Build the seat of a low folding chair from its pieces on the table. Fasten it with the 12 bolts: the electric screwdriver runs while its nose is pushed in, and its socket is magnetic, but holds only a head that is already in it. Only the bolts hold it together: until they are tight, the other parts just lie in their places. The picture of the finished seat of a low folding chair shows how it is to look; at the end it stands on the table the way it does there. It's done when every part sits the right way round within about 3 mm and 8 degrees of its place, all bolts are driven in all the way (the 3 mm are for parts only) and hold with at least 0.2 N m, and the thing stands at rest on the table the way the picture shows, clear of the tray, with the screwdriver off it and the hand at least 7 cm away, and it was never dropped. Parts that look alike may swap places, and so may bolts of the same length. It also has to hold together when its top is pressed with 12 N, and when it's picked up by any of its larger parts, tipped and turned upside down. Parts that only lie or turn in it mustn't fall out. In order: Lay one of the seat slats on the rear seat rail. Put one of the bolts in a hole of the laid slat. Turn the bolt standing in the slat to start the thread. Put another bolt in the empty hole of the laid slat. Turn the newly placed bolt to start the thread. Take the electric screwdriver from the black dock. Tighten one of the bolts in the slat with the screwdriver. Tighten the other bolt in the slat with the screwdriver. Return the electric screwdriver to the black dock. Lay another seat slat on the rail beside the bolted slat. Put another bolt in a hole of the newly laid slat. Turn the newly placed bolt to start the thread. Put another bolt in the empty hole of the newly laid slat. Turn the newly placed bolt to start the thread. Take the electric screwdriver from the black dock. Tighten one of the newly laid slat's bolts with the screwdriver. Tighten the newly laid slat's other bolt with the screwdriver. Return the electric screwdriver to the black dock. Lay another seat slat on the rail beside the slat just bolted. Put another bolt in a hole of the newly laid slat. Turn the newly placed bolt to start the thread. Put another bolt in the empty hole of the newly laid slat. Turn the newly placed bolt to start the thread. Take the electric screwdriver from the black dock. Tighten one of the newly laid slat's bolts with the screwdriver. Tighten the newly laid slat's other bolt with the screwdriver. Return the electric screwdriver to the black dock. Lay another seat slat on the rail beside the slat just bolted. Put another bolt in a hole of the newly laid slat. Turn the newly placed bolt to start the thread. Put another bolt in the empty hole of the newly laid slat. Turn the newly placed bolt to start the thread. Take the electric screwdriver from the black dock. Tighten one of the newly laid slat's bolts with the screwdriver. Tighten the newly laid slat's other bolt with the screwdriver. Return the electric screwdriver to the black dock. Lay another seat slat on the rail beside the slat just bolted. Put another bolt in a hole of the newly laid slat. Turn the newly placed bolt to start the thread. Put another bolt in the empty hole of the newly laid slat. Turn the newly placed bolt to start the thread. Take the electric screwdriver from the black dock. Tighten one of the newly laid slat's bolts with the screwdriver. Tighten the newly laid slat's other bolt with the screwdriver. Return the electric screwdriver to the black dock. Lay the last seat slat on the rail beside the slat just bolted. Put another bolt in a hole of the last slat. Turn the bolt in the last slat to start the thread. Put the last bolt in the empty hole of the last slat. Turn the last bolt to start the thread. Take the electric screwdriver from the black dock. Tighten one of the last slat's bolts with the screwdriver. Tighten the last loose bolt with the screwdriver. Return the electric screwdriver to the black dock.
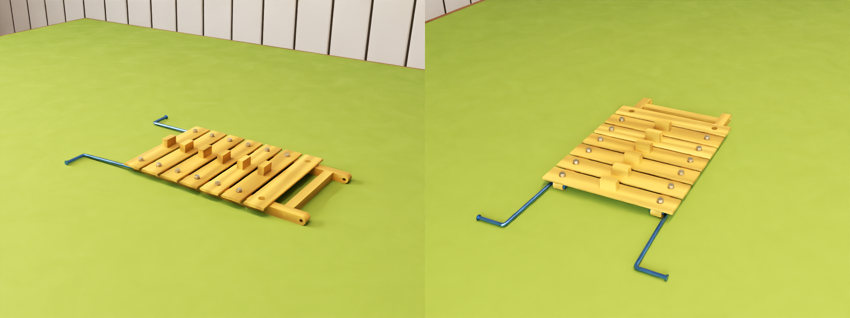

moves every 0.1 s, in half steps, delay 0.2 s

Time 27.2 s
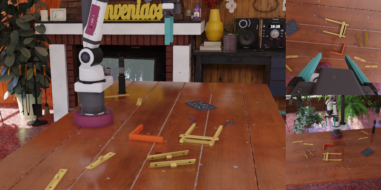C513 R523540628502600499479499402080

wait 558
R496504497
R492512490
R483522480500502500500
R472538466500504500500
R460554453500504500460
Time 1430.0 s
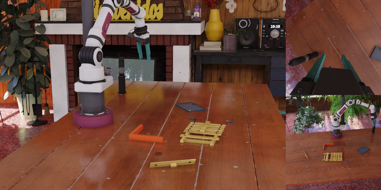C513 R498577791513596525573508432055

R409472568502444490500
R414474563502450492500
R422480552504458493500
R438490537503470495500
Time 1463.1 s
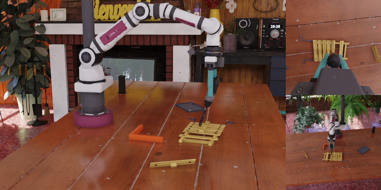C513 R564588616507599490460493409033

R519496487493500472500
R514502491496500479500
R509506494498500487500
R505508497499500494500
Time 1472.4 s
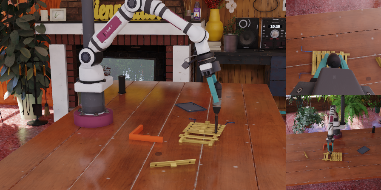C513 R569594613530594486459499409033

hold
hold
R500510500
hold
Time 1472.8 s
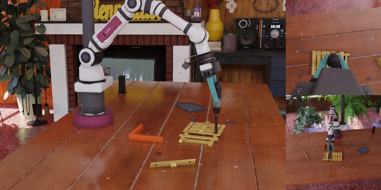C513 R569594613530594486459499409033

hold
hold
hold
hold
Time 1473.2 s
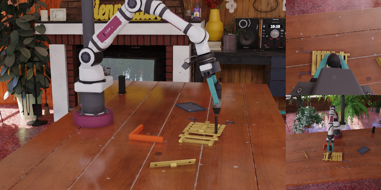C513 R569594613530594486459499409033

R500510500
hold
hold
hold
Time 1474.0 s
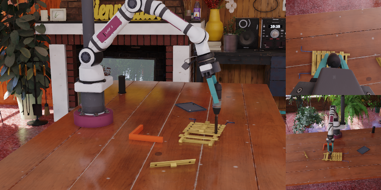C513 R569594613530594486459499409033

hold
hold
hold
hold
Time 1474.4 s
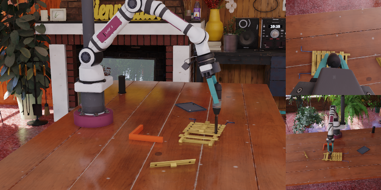C513 R569595613530594486460499409033

hold
R500510500
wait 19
R500508500
R500506500
R502502502498500500500
R501500504496500499500
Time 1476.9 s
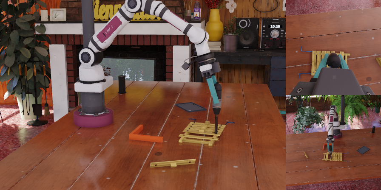C513 R569595613530594486459499409033

R500500508492500498500
R501502516486500499500
R502504523482500500500
R501506527480498500500
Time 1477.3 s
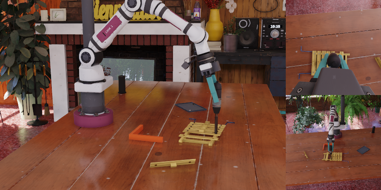C513 R569594614530594481459495409033

R500508529482498500500
R500506529484500501500
R500508529484500501500
R500510529484498501500
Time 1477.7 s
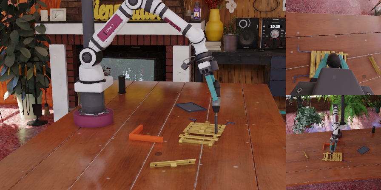C513 R569594619529589465459479411033

R500510529485498501500
R500510529485498501500
R499510524488500500500
R498508518492500500500
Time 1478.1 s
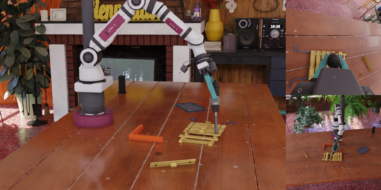C513 R569595624529582451459464416033

R500504512496500501500
R500498508
R500490508
R500480510
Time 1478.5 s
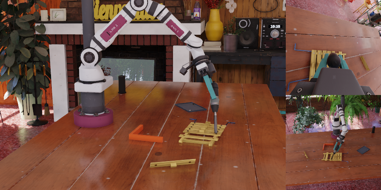C513 R569596628529578445460458419033

R498478510
R499484506
R499490504
hold
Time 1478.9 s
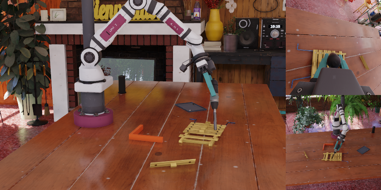C513 R569593629529579446460459418033

R500498500
hold
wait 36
R501498506498498500500
R503496515
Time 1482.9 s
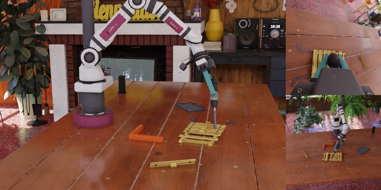C513 R569592630529579446460459418033

R506494532500496500500
R505494548502492502500
R506490564504490503500
R505486576504488503500
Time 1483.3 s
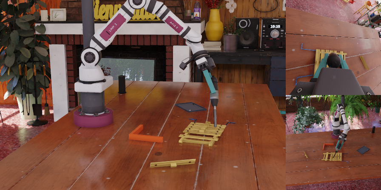C513 R570591636530579447463458417033

R506484585504486503500
R505486587504484503500
R503488590503482505500
R496488591503480505500
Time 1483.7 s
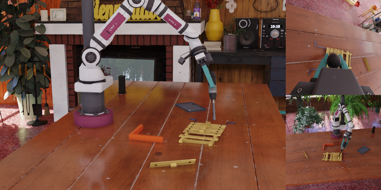C513 R571589653533581452472460413033

R492490590505480505500
R490490590505480505500
R488490589505478505500
R486488589505478505500
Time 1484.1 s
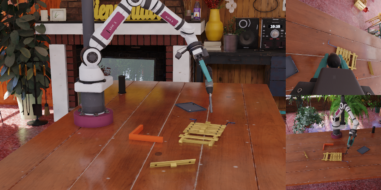C513 R570586672537583459486461409033

R485488589505478505500
R483490588505476505500
R481490586505474505500
R481490584505474505500
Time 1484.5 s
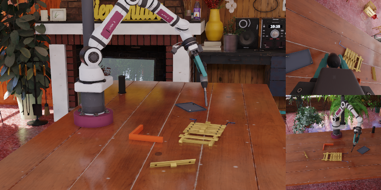C513 R566584691540586468503464407033

R477490583505474505500
R472492582505474505500
R469490584507474507500
R466486587507472507500
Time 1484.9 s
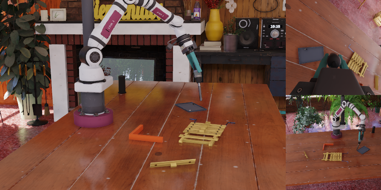C513 R561583708542588478521467408033

R466486587505472507500
R463488584505472505500
R462488580507474505500
R462488580507474507500
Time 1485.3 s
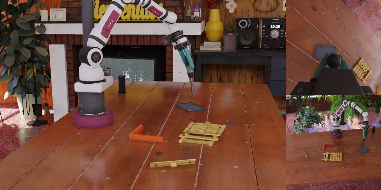C513 R554580727541591490541472413033

R460488580505472507500
R456488579505472505500
R452486578507474505500
R448484577507474507500
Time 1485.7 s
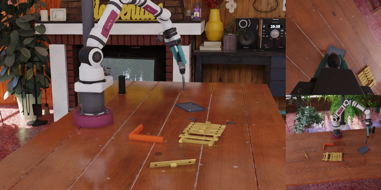C513 R546578743537593500558477422033

R444484575505474507500
R443486572505474507500
R443488572507474505500
R441488570507476505500
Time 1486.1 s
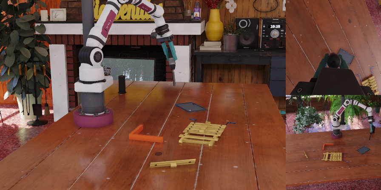C513 R534575759532594510573483434033

R438488565505476505500
R436490565505476505500
R436490565505478505500
R436490565505480507500
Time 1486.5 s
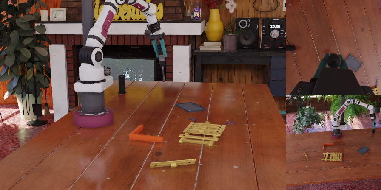C513 R522573773526595519584487447033

R436490565505480505500
R435488563505480505500
R433488558505480505500
R432488554505482505500
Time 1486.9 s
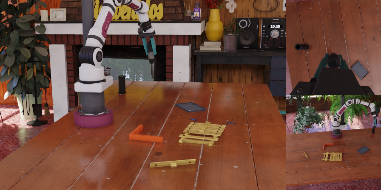C513 R510571785520595524590491458033

R431486552503484505500
R427486549503484505500
R425486548505484503500
R424486546505486503500
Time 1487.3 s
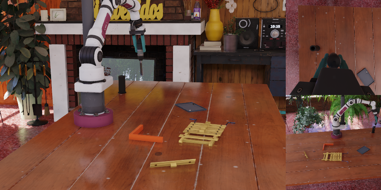C513 R493568798513595528596496471033

R425488540504488503500
R427492539502488502500
R439500531502490502500
R455506522504494503500
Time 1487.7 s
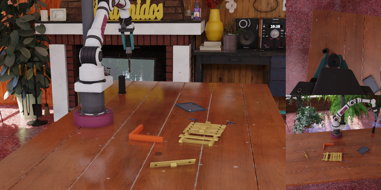C513 R477566807509595531598498480033

R473516513
R487524504500498502500
R496532499
R500538500
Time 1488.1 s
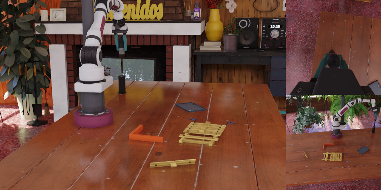C513 R471569810507594533599499483033

R500546500
R500552500
R500556500
R500558500
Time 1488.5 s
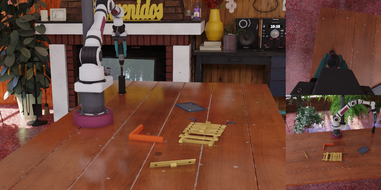C513 R471580810506594532599499483033

R498552498
R497542495
R498532498
R500522500
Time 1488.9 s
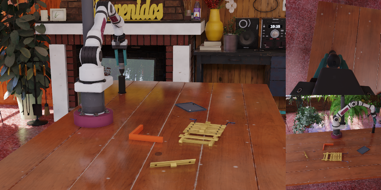C513 R470591810506594532599499483033

R500514498
R500508500
R500506498
R500504498
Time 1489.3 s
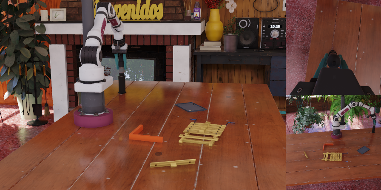C513 R470595810506594533599499483033

hold
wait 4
R502506498500500500522
hold
hold
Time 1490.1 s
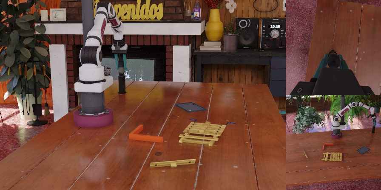C513 R470595810506594533599500483033

hold
hold
hold
hold
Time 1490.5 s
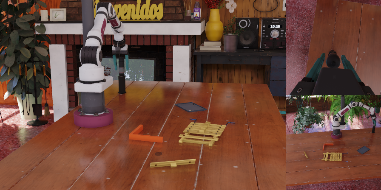C513 R471596810506594533599500483055

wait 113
R500498500
R500490500
R500478500
R500460500
R500442500
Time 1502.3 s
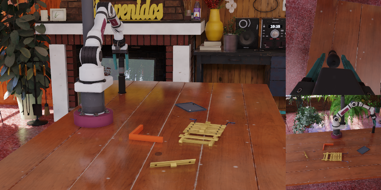C513 R471594810506594533599500483055

R498424500
R500414498
R511418494
R527436487498502500500
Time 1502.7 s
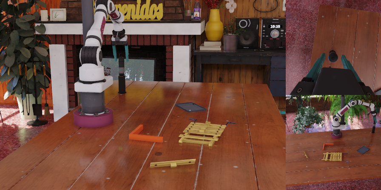C513 R470581810506594533599500483055

R547456479498504500500
R565476470498504500500
R578496456498506500500
R590510444496508499500
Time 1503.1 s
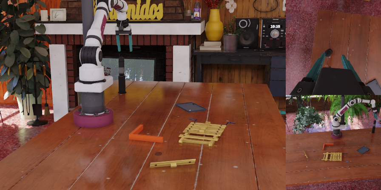C513 R480568805507594532598499481055

R594516437496508499500
R595518433496508499465
R591516430496510499500
R590516428494510499500
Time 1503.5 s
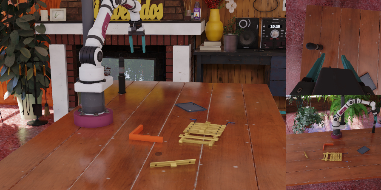C513 R499571793508595530597500476055

R584516427494512499500
R580516424494512499500
R575518421494512499500
R574520417494512499500
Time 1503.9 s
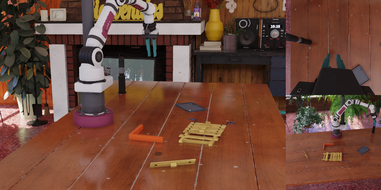C513 R517574777510596527595499469020

R572522414494514501500
R570522412492514500500
R567520409492514498500
R561520408492516498500
